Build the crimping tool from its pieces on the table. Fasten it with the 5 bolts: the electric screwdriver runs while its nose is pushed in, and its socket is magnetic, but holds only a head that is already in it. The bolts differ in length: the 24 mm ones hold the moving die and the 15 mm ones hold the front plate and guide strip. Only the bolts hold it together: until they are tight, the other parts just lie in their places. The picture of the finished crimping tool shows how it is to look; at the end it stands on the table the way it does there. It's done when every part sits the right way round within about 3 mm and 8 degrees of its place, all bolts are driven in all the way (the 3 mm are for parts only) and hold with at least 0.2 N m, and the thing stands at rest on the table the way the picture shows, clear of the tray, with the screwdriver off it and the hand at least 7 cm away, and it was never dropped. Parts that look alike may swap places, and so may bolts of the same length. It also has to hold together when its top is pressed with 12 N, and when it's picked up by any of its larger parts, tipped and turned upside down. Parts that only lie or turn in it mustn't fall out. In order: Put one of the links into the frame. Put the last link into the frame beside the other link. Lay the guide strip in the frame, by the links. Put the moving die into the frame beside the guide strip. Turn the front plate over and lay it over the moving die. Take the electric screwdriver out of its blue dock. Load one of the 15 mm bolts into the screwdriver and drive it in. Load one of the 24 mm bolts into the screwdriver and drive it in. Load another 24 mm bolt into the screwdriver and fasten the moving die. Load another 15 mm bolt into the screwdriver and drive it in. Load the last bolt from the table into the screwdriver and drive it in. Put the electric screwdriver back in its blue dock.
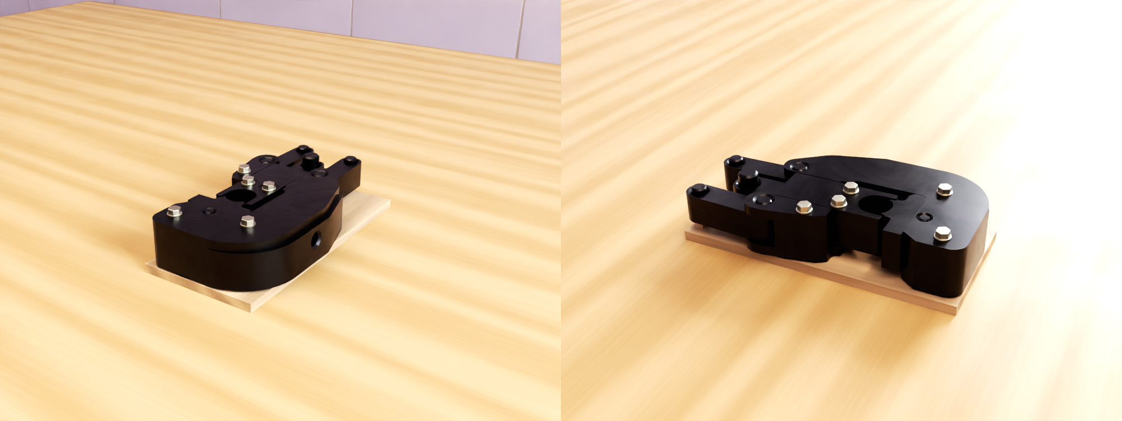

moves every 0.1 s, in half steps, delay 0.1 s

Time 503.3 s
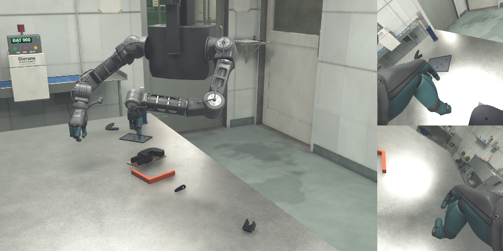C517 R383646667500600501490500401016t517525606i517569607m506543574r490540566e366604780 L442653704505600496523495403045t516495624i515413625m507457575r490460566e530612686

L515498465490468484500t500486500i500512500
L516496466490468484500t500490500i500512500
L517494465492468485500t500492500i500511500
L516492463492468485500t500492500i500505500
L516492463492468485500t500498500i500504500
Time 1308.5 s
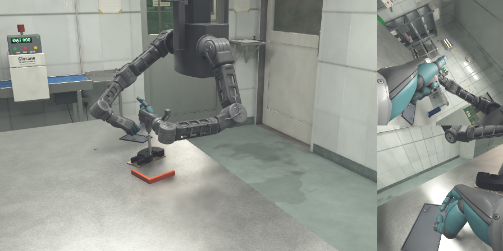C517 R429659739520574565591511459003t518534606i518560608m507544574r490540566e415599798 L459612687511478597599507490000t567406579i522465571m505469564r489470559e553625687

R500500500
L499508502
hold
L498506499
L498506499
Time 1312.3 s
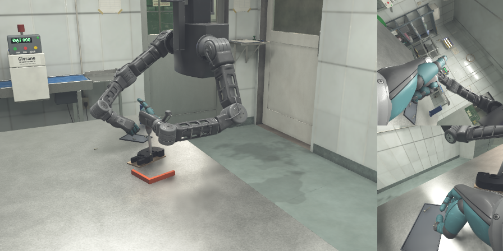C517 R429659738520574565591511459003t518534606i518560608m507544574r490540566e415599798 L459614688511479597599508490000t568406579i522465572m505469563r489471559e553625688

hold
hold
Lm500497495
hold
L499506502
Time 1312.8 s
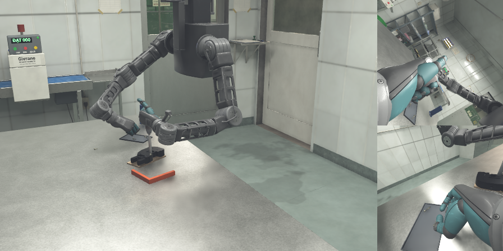C517 R430659738520574564591511459003t518534606i518560608m507544574r490540566e415599798 L460614688511479597599507491000t568406579i522465571m505469563r489471559e548629695

hold
hold
hold
hold
hold
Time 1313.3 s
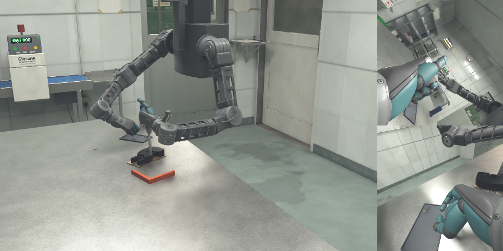C517 R430659738520574565591511459003t518534606i518560608m507544574r490540566e415599798 L459614688511479597599508490000t568406579i522465571m505469563r489471559e548629695

Lm500497495
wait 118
L500504500
L501496498
L501484498
L502466501
L499448510499500502500m500497495
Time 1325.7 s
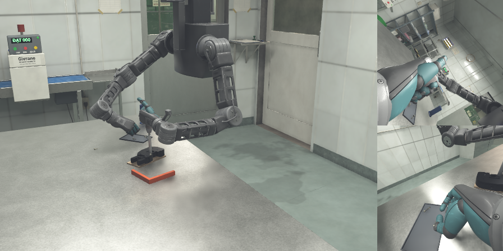C517 R430659739520574565591511459003t518534606i518560608m507544574r490540566e415599798 L460612688511478597599507490000t568406579i522465571m505469563r488471558e548629695

L493456536493498499500
L489474565487498497500
L485494588483498495500
L481508598480498496500
L483518599479498497500
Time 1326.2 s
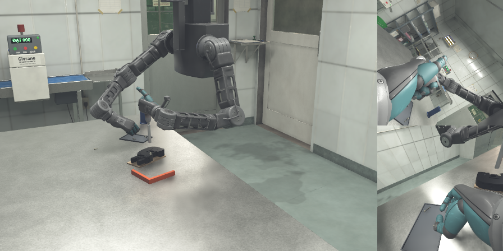C517 R429659739520574565591511459003t518534606i518560608m507544574r490540566e415599798 L457604701510486598599505491000t568406579i521465571m505469562r488471558e552630698

L488524599477498499500
L493526600477498499500
L497528598477498502500
L498532597476498506500
L500536598476500506500
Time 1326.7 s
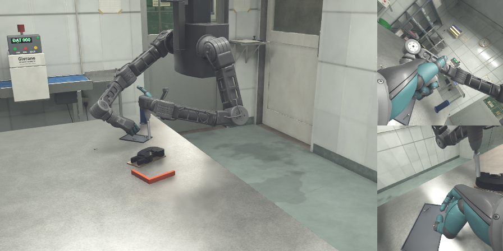C517 R429659739520574565591511459003t518534606i518560608m507544574r490540566e415599798 L455611728509505599600502491000t568406579i521465571m505469562r488471558e558631706

L498536599476500509500
L498536599475500510500
L498534599475500513500e511502539
L498530599477500514500
L501530599476500516500
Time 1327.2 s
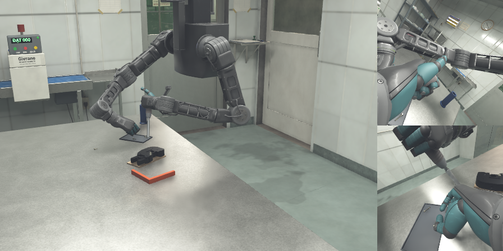C517 R429659739520574565591511459003t518534606i518560608m507544574r490540566e415599798 L454622755507527596599509490000t567406579i521465571m505469562r488471558e562631715

L504530599474500517500
R506500500496494499500 L504526599474500520500
R511502502493488496500 L501520599475498523500
R518502507490480496500 L501518599475498526500e507496522
R522502508486474495500t500501500i500499499 L504516596475498529500i500499495
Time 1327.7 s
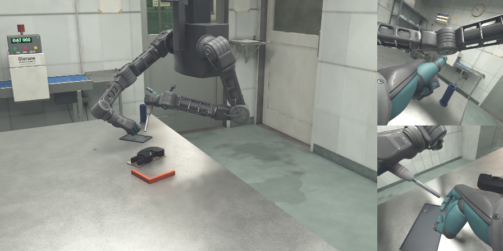C517 R430660739518575563593509463003t518534606i518560608m507544574r490540566e415600798 L455630782501548588596524486000t567406579i522465571m505469562r488471558e565631726

R523502507484472494500 L503510590476498527500e501500520
R522504508484470494500i500499500 L502504586479496524500e490506505
R521504510486470495500e496496502 L500504567484498521500e487506497
R523502510486470495500e490488502 L501504541490498515500
R523502510484470494500 L500502518493498508500e499498507
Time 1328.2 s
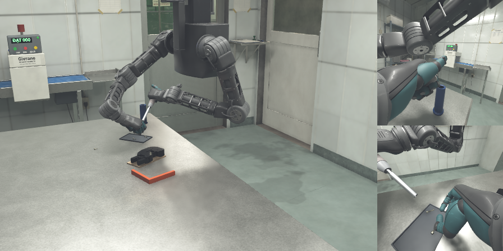C517 R437661741505584554600500491002t518534606i518560608m507544574r490540566e415600799 L455634807485563577588544481000t567406579i521465571m505469562r488471558e564631729

R525504511484470494500
R523506510484472494500
R522506511484470494500 L501500498
R521508513485470492500
R519510511485472492500
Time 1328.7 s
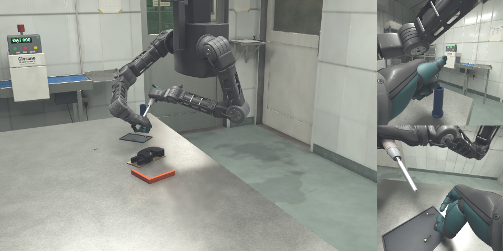C517 R443662743496591541598496520002t518534606i518559608m507544574r490540566e414601801 L455634808483563576587546481000t567406579i521465571m505469562r488471558e564631729

R521512510486472495500
R519512509487474497500
R515508508490480496500
R509504505493488496500
hold
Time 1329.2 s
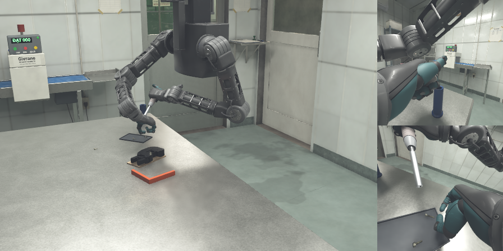C517 R447665745492595529591495541002t518534606i518559608m507544574r490540566e415602802 L455634808483563576587545481000t567406579i521465571m505469562r488471558e564631729

hold
hold
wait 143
R498502506
R493508518
R489518525e489500519
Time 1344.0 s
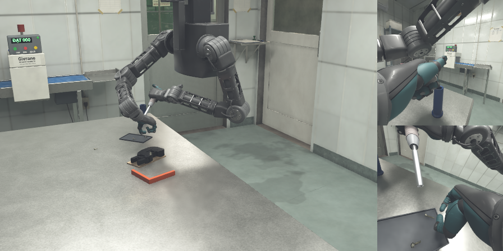C517 R447665746492596528590495543002t518534606i518559608m507544574r490540566e415602803 L455634808483563576587545481000t567406579i521465571m505469562r488471558e564631729

R488526526
R489528519
R494526510
R496520505
R499510502
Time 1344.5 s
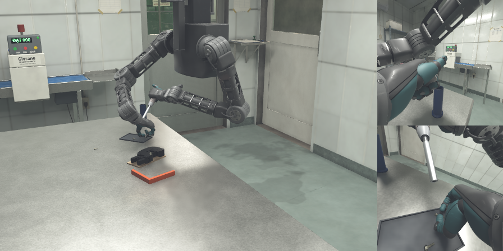C517 R445672751492596528590495543002t518534606i518559608m507544574r490540566e413603807 L455634808483563576587545481000t567406579i521466571m505469562r488471558e564632729

hold
hold
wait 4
R500502500
R500504500
R500504500
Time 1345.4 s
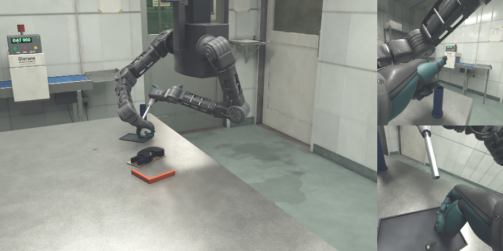C517 R445673751492596528590495543002t518534606i518559608m507544574r490540566e414604807 L455634808483563576587545481000t567406579i521466571m505469562r488471558e564632729

R500504500
hold
Ri500499499
R500502500t500502499i501497498m500500499r500500499
Rt500504498i501495497m500500497r500500497
Ri501495498
Rt500503499m500500497r500500497
Ri500498500m500500497r500500497
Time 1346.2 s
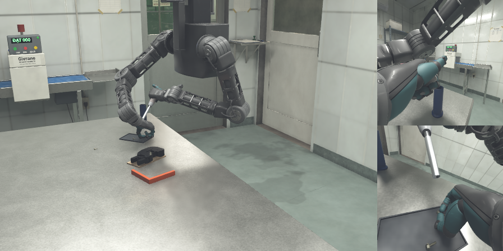C517 R445674751492596528590495543000t518538604i519555605m507544571r490540563e414604807 L455634808483563576587545481000t567406579i521466571m505469562r488471558e564632729

Rt500502500i500498500m500500497r500500497
Rm500500497r500500497
R500500500t500503499i500497499m500500497r500501497
Rm500500497r500501497
Rm500500497
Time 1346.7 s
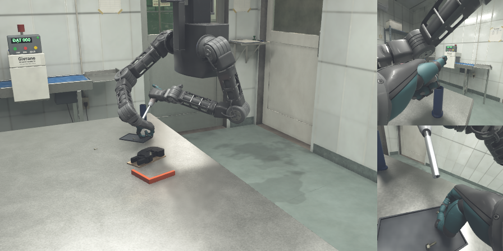C517 R445674751492596528590495543000t518539605i519554606m507544567r490540559e414604807 L455634808483563576587545481000t567406579i521465571m505469562r488471558e564632729

Ri501497499m500500497r500501498
Rt500504499m500501498
Rt500503499
R500502500t500501500i500499500m500500501r500500501
R499504502t499499501i499501501m499499511r500498510
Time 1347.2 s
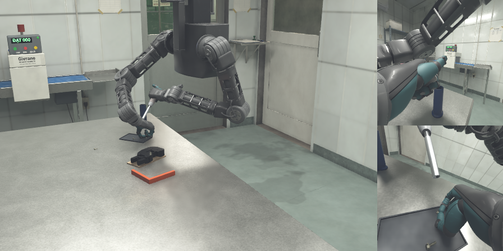C517 R445673751492596528590495543000t518539605i520554607m507545563r490542556e414604807 L455634808483563576587545481000t567406579i521466571m505469562r488471558e564632729

Rt500501500i500498500m499499509r500498508
Rt500502499i500498499m500500504r500500504
Rt500503499m500500497r500501498
Rr500500497
Rm500500497r500500497
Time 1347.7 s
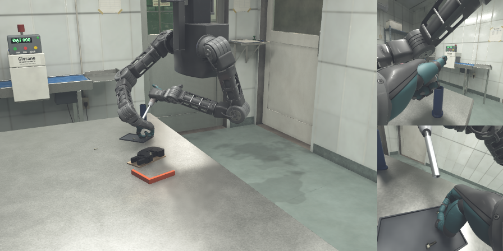C517 R445674751492596528590495543000t518539605i519554607m506544570r490541562e414604807 L455634808483563576587545481000t567406579i521466571m505469562r488471558e564632729

Rr500501498
Rm500501498r500501498
hold
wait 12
R500496500
R500478500
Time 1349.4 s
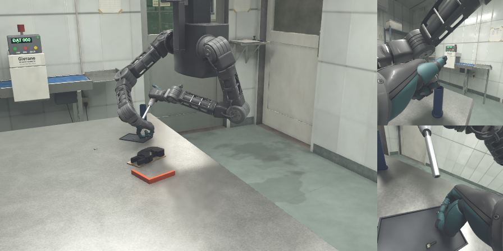C517 R444674751492596528590495543000t518540605i519554607m506544566r490542559e414604807 L455634808483563576587545481000t567406579i521466571m505469562r488471558e564632729

R497466497503506500500i500497499
R491468495508518497500t500503498i500496498m500500499r500501499
R488476492512526495500t500504498i501495498m500500498r500501498
R488486489515530495500m500500497r500501498
R488492489517532496500r500501498
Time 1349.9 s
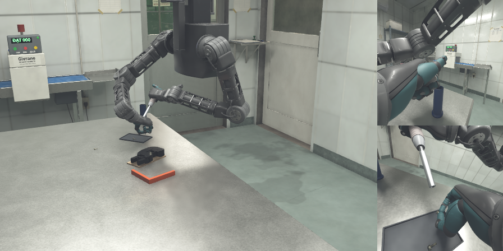C517 R443667751498594533594491532000t518540605i519553607m506544566r490542558e412603808 L455634808483563576587545481000t567406579i521466571m505469562r488471558e564632729

R487492491518534495500
R485492490517534493500m500501499
R485494487517532493500
R486494485517532493500
R483492486517532493500
